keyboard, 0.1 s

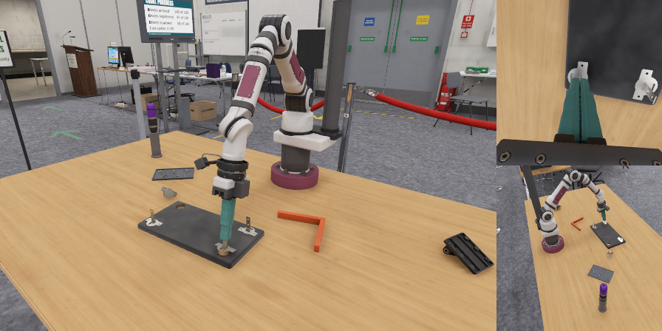R -52 412 597, -11 98 -17, 52 20 83, 0. Camera 1232, 0 38 93, 100 0 0

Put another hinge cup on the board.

> f1
